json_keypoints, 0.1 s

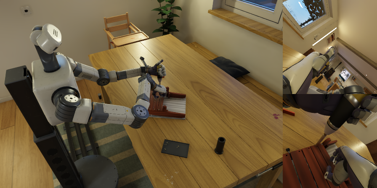R 642 18 68, 0 1 -100, 100 -5 0, 7, tips 17 32 107, 18 63 108, 6 43 74, -10 40 66, -21 39 59. L 654 47 261, -38 -90 23, -90 30 -32, 0, tips 69 -93 80, 22 -49 86, 5 -43 81, -11 -41 78, -29 -45 74. Base. Camera 132 -1002 1037, 27 73 -63, 92 -40 -7
{"right": {"points": [641.9, 17.5, 188.5, 628.9, 18.9, 68.4, 655.4, 17.6, 68.5], "thumb": [17.4, 31.5, 106.6], "index": [18.1, 62.7, 108.1], "middle": [5.9, 43.4, 74.0], "ring": [-9.8, 40.0, 66.1], "little": [-21.5, 39.1, 59.2]}, "left": {"points": [699.0, 154.4, 233.7, 644.6, 49.8, 258.1, 662.6, 43.8, 264.6], "thumb": [68.5, -93.4, 79.7], "index": [21.8, -49.2, 86.2], "middle": [4.9, -43.5, 81.4], "ring": [-11.1, -41.3, 78.1], "little": [-28.8, -44.5, 73.9]}, "base": [0.0, 0.0, 0.000]}

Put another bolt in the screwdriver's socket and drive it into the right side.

{"right": {"points": [642.6, 17.6, 188.0, 629.5, 19.0, 67.9, 656.0, 17.7, 68.0], "thumb": [17.4, 31.6, 106.5], "index": [18.1, 62.5, 108.1], "middle": [5.7, 43.8, 73.4], "ring": [-9.8, 40.0, 66.2], "little": [-21.5, 38.7, 58.7]}, "left": {"points": [699.3, 155.2, 229.5, 645.2, 50.6, 254.2, 663.2, 44.7, 260.6], "thumb": [64.7, -95.4, 80.1], "index": [21.8, -48.4, 83.3], "middle": [4.9, -43.6, 77.4], "ring": [-11.2, -41.8, 74.6], "little": [-28.8, -44.1, 72.3]}, "base": [0.0, 0.1, 0.000]}
